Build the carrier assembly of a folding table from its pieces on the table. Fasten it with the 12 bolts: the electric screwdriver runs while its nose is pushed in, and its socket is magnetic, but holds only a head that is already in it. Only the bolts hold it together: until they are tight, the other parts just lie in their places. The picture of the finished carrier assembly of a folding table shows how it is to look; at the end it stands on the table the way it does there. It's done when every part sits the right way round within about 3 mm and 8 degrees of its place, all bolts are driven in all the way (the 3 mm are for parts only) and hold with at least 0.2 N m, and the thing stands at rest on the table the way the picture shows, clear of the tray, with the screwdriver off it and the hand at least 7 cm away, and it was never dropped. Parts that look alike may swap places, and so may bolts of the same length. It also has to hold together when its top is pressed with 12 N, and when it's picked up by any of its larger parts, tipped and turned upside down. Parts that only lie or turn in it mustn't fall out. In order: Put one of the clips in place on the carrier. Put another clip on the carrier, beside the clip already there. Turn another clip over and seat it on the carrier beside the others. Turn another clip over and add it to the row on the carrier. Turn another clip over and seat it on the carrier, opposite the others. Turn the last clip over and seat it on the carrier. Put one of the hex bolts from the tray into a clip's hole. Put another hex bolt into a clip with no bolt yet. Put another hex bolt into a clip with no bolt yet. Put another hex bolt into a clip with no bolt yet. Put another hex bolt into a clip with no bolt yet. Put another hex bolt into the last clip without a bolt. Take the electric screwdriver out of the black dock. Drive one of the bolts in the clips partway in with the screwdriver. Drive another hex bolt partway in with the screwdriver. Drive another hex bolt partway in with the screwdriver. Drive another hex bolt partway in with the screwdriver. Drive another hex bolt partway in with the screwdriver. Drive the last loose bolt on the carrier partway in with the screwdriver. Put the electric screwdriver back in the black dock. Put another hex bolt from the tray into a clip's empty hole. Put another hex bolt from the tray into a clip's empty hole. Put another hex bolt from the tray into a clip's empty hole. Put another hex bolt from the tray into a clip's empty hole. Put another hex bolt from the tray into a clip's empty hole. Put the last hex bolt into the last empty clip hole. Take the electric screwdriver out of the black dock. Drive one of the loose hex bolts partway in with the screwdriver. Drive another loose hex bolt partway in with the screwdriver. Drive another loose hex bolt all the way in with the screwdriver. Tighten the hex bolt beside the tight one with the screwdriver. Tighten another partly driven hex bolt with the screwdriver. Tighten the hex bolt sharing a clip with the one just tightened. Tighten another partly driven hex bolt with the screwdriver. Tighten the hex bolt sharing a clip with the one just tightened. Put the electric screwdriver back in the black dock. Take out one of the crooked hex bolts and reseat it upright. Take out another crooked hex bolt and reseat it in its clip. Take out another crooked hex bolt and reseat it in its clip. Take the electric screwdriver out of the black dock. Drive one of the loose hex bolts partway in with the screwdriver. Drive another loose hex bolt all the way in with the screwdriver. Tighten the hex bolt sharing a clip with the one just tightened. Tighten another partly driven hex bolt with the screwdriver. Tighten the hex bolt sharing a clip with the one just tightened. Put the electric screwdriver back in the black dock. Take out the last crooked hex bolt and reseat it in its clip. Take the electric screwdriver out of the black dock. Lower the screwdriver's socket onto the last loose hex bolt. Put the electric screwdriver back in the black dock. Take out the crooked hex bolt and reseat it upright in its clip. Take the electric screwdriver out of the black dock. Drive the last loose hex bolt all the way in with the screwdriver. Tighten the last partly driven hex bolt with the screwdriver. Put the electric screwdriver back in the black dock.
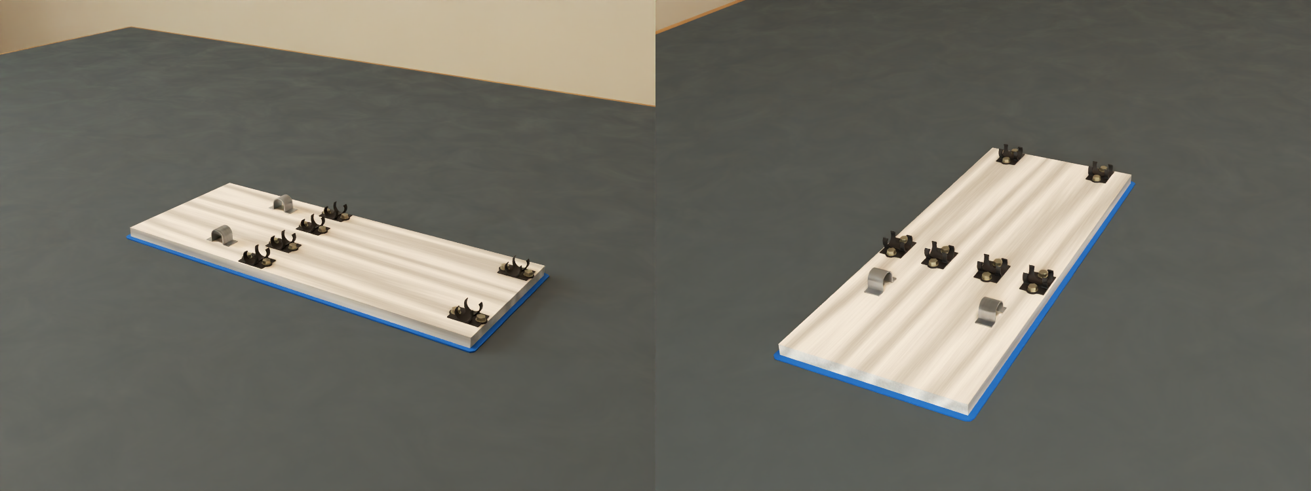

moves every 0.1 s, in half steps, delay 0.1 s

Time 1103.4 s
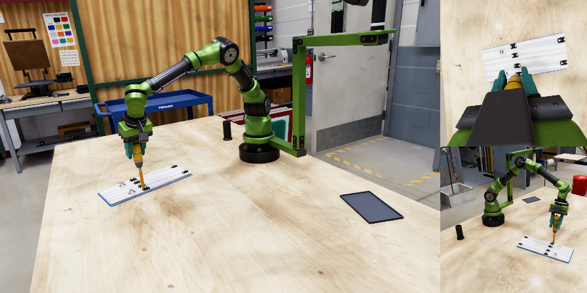C520 R420585485474590535578499562034e500509499

R500494500
R500492500
R500488500
R496490495
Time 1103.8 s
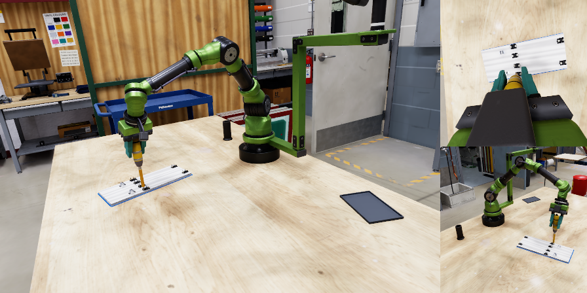C520 R419584485474590535578499562034e501509499

R491494484499498498500
R489500478
R491502477500498500500
R493502483
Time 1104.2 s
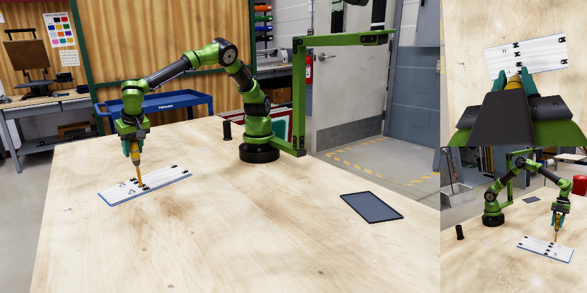C520 R418583482474590534578498563034e499511497

hold
hold
hold
hold
hold
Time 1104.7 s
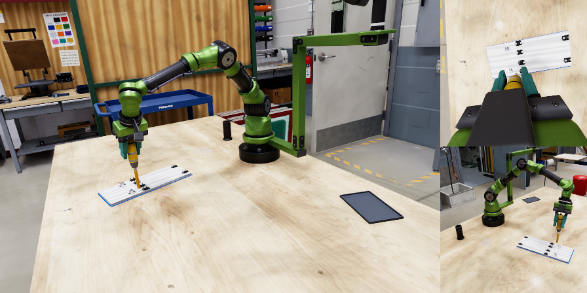C520 R417583480474590534577499563034e498512497

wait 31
R501498502
R502498503
R504500505
hold
R501500504
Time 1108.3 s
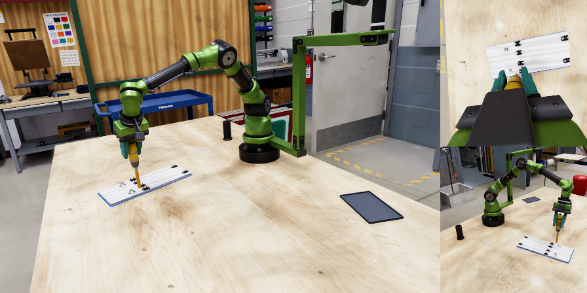C520 R418583481474590534577499563034e499511497

R501498504
R502498506500502500500
R504498505
R502500503
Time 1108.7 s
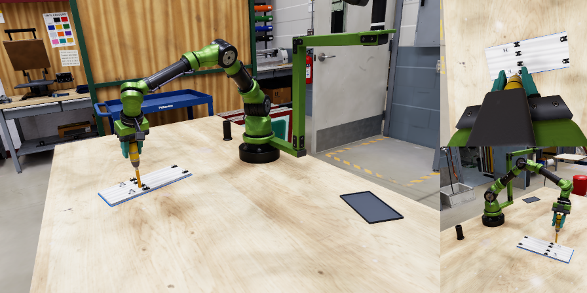C520 R418583482474590534578499563034e499511498

R502500503
R502500503
R502498503
R502498503500502500500
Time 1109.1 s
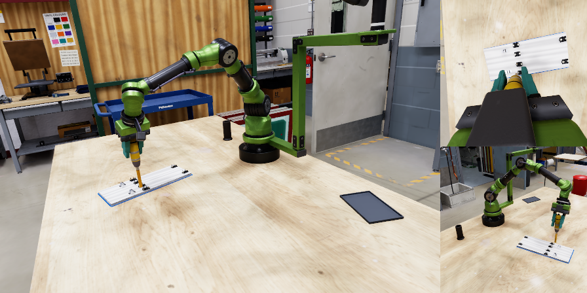C520 R418584483474590534578499563034e499510498

R504498505
R504500505
R502500503
R502500503
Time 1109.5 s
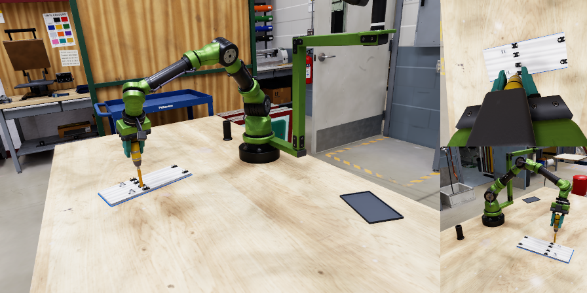C520 R419584484474590535579499562034e500510498

R502500503
R502498503500502500500
R502500503
R501502502
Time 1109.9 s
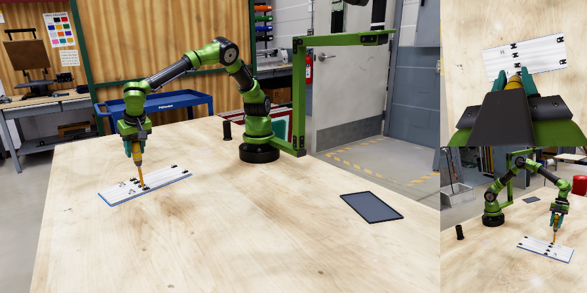C520 R419584485475590535579499561034e500509499

R500504500
R500504500
R500504500
R500504500
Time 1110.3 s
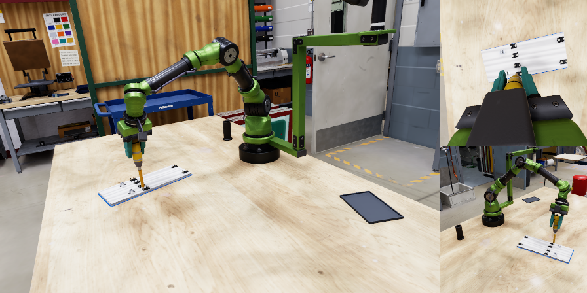C520 R419585485475590535579499561034e500509498

hold
R500502500
R500502500
hold
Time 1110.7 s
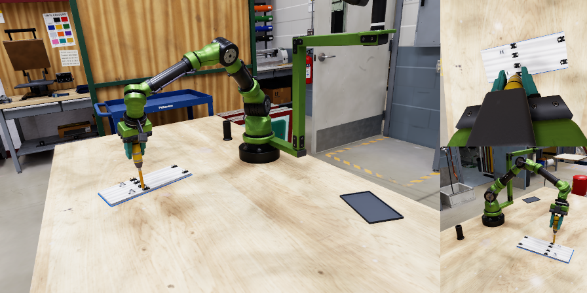C520 R419586485475590535579499561034e500510498

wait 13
R502500499
R502500496
hold
hold
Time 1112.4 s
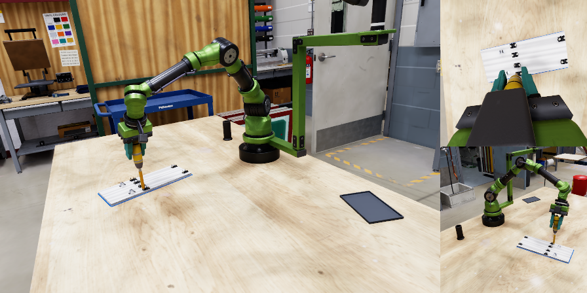C520 R420586484475590535579499561034e500510498

hold
hold
R500502500
R500504500
R502506499
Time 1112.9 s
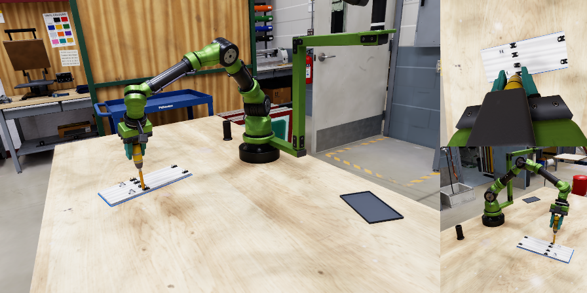C520 R419586484475590535579498561034e500510498

hold
R500506497
hold
hold
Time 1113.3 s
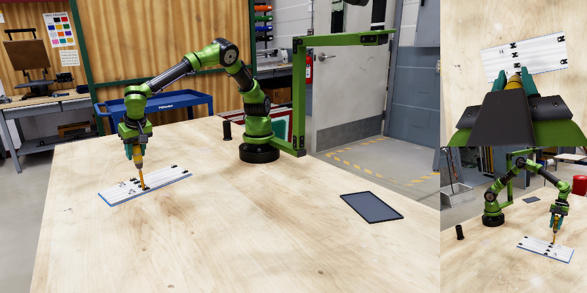C520 R419586484475590536579498561034e500510498

hold
hold
hold
hold
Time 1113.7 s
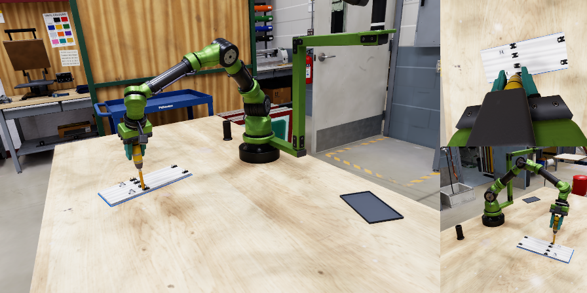C520 R419586484474590536579498561034e500510498

hold
hold
hold
hold
hold
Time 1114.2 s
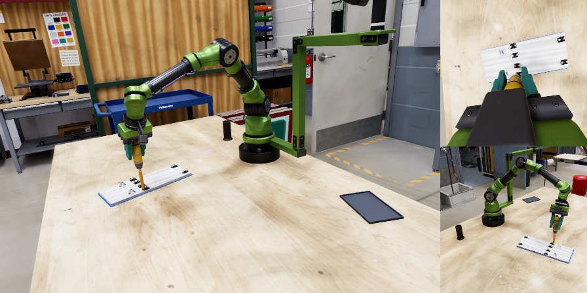C520 R419586484474590536579498561034e500510498

hold
R502504499
hold
R501502502
